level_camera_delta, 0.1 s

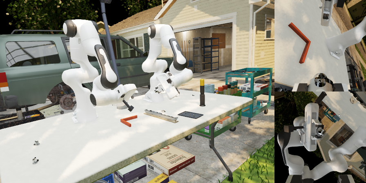R -41 250 1211, 79 9 60, -50 65 57, 44. L 132 255 1343, -90 31 -30, -42 -80 43, 31. Camera 447, -1 19 98, 100 8 0

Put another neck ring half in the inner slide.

R450505480498499511500 L494507510517517483494
